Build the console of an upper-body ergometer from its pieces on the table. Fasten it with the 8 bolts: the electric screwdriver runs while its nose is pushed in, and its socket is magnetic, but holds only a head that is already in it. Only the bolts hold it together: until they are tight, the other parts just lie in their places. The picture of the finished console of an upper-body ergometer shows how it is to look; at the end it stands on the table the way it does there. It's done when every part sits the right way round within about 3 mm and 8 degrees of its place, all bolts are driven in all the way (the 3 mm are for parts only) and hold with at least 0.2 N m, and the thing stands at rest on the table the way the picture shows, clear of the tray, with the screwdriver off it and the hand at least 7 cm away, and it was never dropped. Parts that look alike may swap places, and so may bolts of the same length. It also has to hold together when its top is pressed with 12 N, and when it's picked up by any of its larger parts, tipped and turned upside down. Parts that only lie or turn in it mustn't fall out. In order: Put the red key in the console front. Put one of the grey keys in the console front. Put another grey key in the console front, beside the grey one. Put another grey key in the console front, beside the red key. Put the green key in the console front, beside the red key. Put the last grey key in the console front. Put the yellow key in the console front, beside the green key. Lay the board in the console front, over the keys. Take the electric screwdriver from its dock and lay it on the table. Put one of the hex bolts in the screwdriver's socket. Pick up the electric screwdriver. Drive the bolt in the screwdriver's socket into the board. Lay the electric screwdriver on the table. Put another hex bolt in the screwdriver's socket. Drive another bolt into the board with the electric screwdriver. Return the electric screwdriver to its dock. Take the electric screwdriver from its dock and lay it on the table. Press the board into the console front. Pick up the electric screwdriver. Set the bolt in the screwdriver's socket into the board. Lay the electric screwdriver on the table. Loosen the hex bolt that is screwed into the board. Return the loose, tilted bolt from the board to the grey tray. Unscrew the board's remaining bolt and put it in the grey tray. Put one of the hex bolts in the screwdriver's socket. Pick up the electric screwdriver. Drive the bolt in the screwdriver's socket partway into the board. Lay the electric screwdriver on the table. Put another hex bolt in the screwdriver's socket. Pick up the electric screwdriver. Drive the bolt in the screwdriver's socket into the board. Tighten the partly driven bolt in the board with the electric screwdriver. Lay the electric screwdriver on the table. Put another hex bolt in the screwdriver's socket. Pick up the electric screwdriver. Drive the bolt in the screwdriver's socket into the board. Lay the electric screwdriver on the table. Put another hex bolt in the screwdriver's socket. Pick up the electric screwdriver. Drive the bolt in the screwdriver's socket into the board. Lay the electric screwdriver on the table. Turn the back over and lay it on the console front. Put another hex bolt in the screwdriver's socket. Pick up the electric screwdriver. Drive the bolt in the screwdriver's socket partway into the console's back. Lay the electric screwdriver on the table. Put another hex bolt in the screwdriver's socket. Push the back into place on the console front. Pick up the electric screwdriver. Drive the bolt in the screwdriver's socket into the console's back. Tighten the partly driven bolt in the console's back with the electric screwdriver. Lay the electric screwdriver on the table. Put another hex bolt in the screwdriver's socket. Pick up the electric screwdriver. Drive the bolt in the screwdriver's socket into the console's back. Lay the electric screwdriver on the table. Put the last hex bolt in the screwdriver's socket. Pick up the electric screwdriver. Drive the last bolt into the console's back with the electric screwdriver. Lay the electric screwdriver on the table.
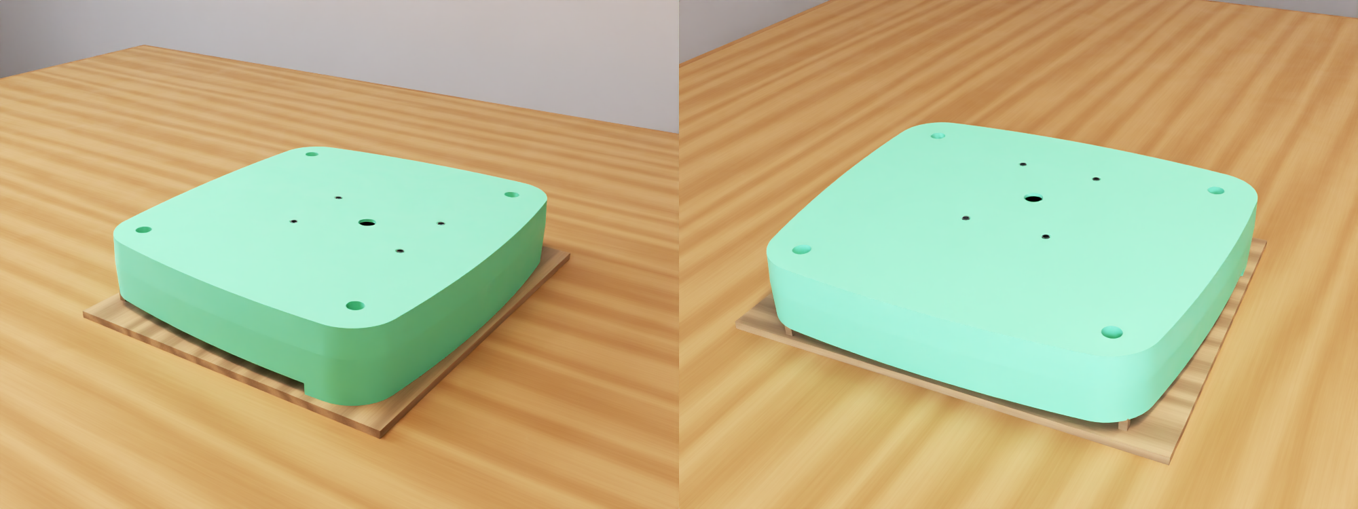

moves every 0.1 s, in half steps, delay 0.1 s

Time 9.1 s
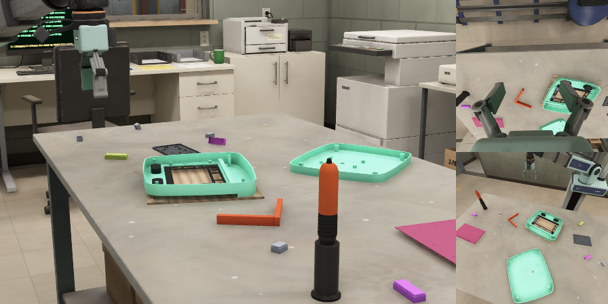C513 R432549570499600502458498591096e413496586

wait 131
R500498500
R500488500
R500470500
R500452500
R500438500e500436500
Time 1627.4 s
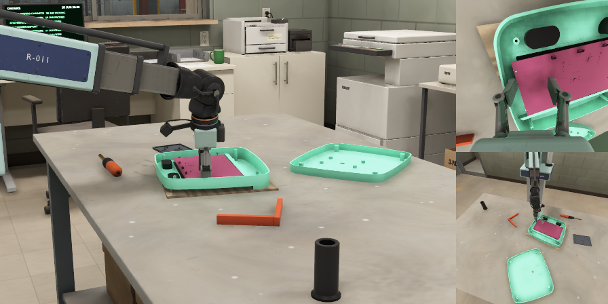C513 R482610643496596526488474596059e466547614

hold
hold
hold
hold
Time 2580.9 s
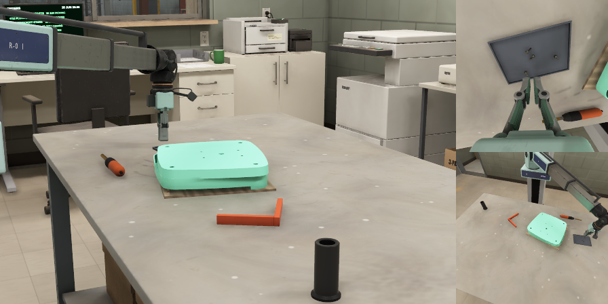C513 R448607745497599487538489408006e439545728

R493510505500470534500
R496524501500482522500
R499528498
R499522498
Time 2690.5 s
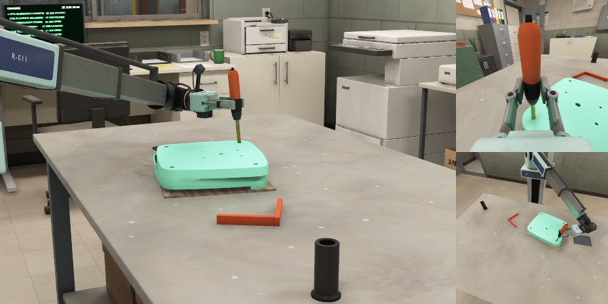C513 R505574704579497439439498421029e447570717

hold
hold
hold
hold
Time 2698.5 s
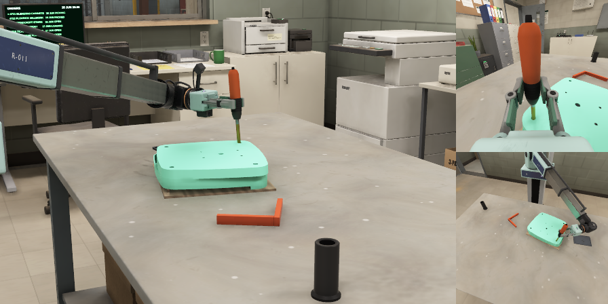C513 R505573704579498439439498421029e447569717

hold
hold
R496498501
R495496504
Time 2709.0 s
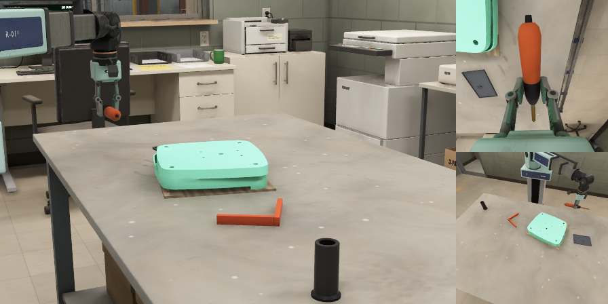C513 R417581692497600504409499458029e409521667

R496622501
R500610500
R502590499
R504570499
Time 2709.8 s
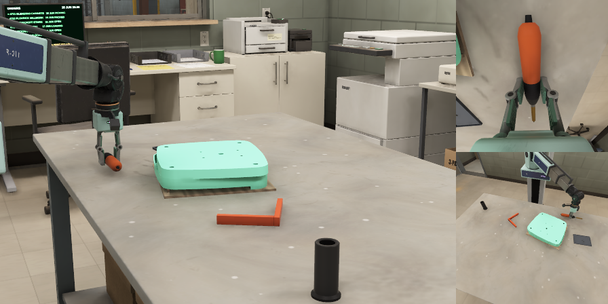C513 R417613692496600505409498458029e410548667

R500508500
hold
hold
hold
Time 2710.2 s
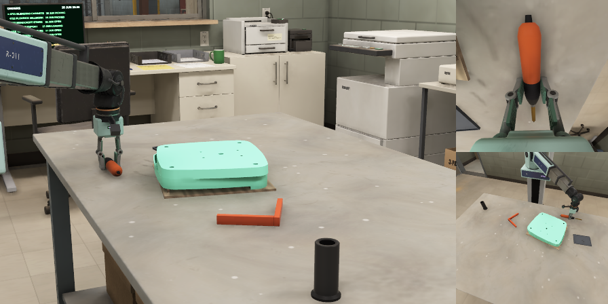C513 R417615692496600505409498458029e410551667

hold
hold
hold
hold
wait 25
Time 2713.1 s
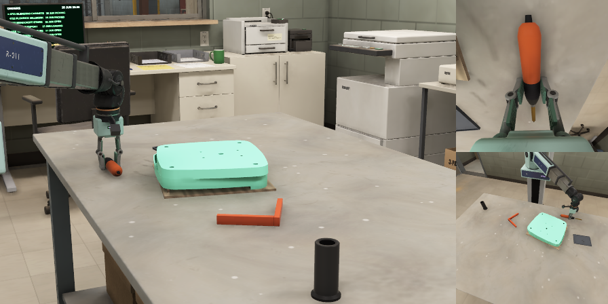C513 R417615692496600505409498458029e410550667

hold
R500500500500500500516
hold
hold
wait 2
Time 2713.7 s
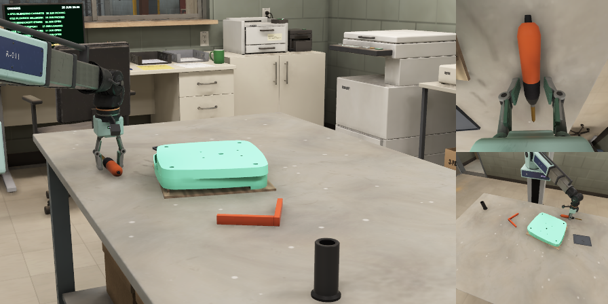C513 R417615692496600505409498458045e410550667

hold
R500492500
R499476498
R503456497500502500504
R508442499499508498500
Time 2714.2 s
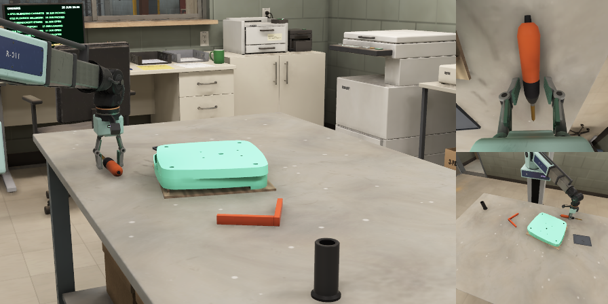C513 R417614692496600505409498458045e410549667

R522444500499522496504
R539458500496540495500
R554474500495556493506
R563484501493564492500
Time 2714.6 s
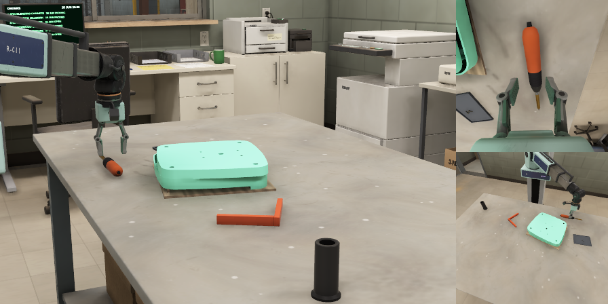C513 R420605692498600504405500469051e411541667

R563486503494566491505
R563488501493564492500
R563488501494564491505
R564488499494566491500
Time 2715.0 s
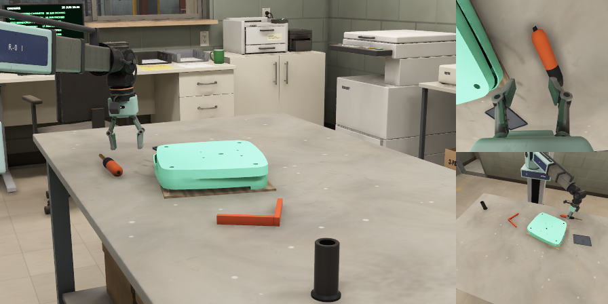C513 R430602691503600500400503507062e418539670

R564488499494566491505
R562488499493566492500
R562486499493564492505
R562486499493564492500
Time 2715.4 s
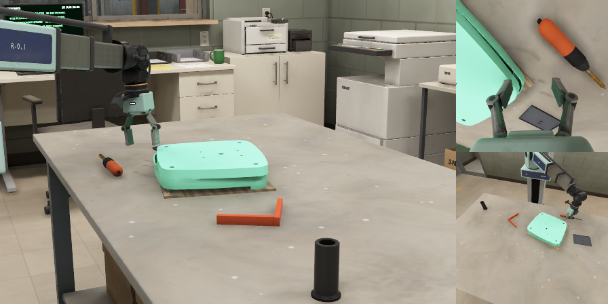C513 R441600691506600494411509544073e426538674

R562486499494564491504
R562488499494566491500
R562490499493564492504
R558490501493562492500
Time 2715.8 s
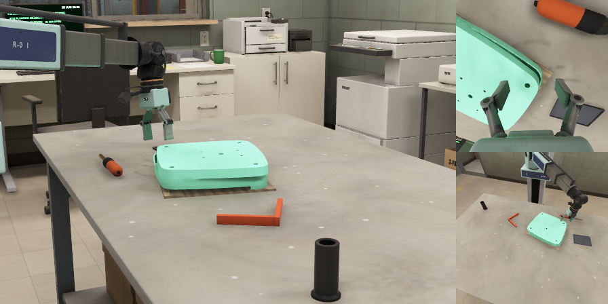C513 R451598691507599487435515574083e435536679

R550492502493552494500
R537492501495540493500
R523494499499526496500
hold
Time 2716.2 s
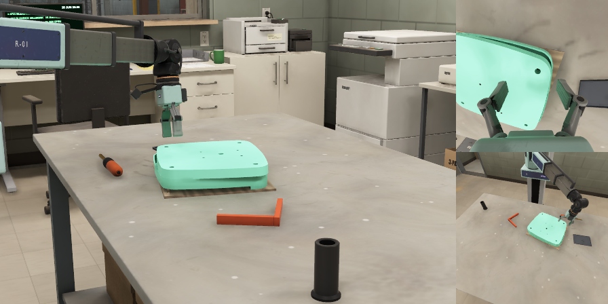C513 R460596691505598480463520591088e445536683

R506498500499504498505
hold
hold
R500500500500500500496
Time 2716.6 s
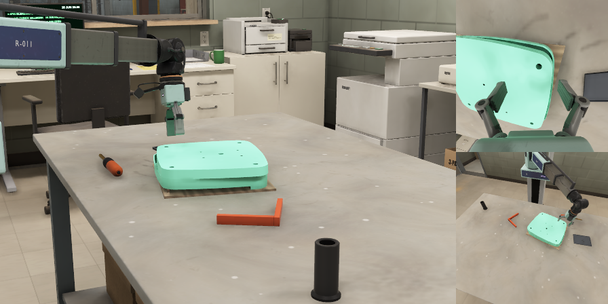C513 R461596691506598480468521592094e446535684

hold
hold
hold
hold
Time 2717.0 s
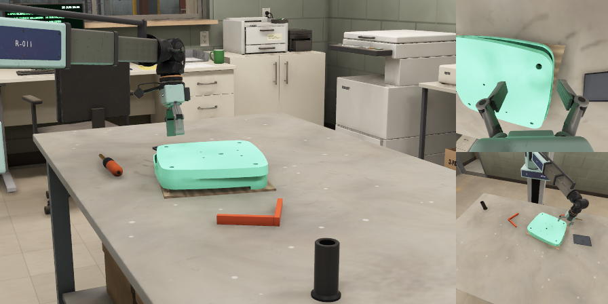C513 R461596691506598480468521592090e446535684

hold
hold
hold
hold
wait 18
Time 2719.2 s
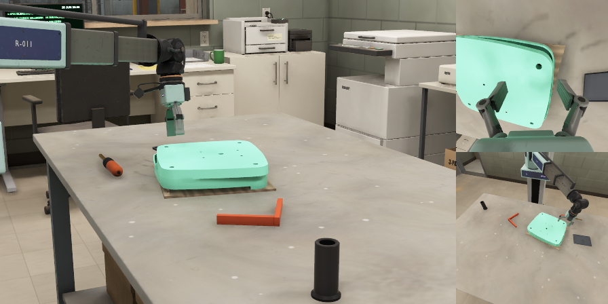C513 R461596691506598480468521592090e446535684

hold
hold
hold
hold
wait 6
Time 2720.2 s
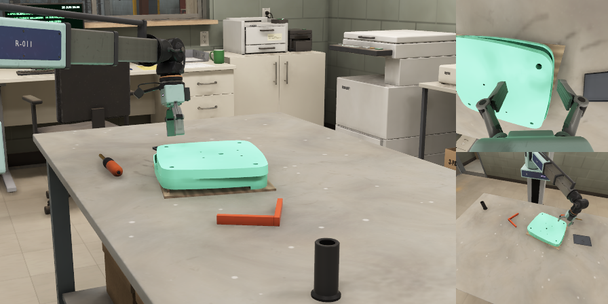C513 R461596691506598480468521593090e446535684

R500506500
R499518498
R499528498
R499536496
R500534496
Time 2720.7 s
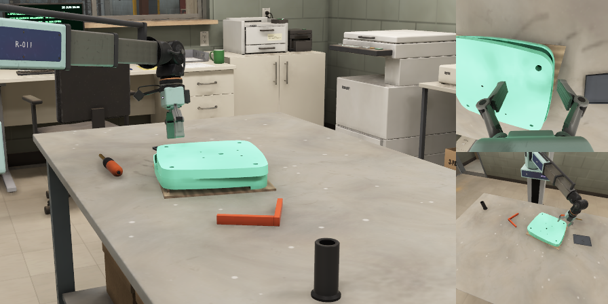C513 R461597691506598480468521592090e446537684

R500530496
R502520495
R501510497
hold
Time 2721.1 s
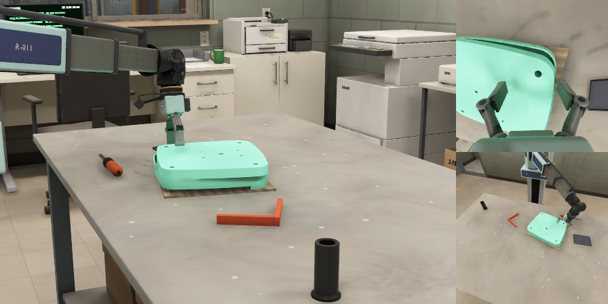C513 R461603690506598480468521593090e446542683

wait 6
R501500497
hold
R502500495
hold
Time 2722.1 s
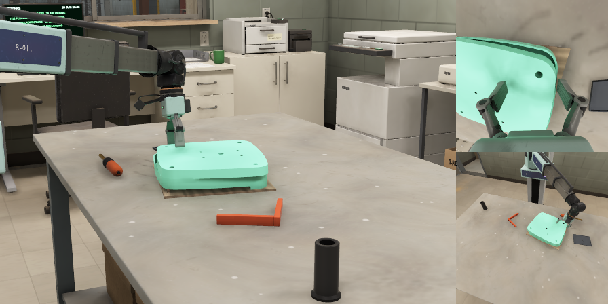C513 R461604689506598480468521593090e446542683

R500500496
R500498496
hold
R501498497
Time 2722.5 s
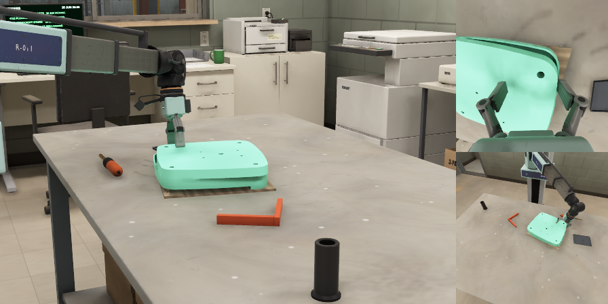C513 R462604689506598480468521593090e446542682

R501500497
R500500496
hold
hold
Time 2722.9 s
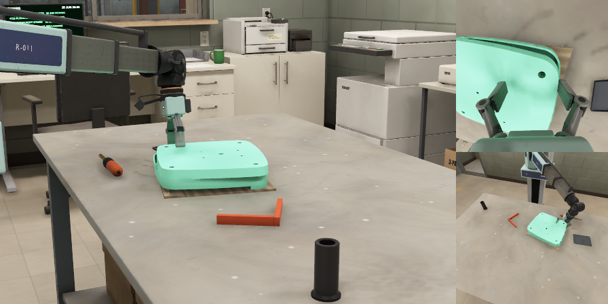C513 R462603688506598480468521593090e446542682

R500500500
hold
hold
hold
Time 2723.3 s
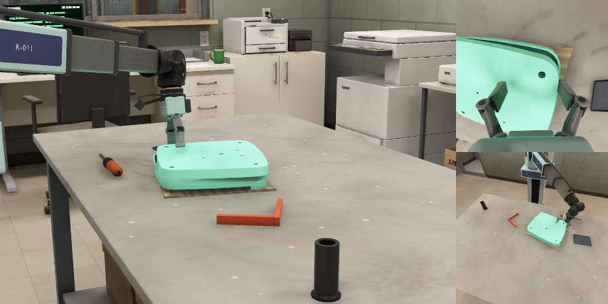C513 R462603688506598480468521593090e446542682

hold
hold
hold
hold
